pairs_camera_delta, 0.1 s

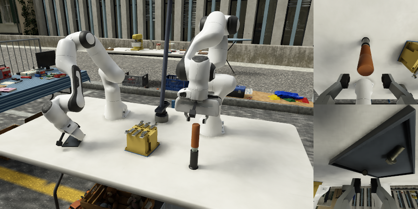R -478 196 1367, 32 66 68, -78 -22 58, 18. L 182 70 1050, 0 94 34, -93 -12 34, 60. Camera 689, 0 -94 -35

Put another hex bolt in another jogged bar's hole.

R: position x=+0 y=+6 z=+2 rotation rx=+0.0 ry=+0.4 rz=+0.2 | L: position x=+0 y=+0 z=+0
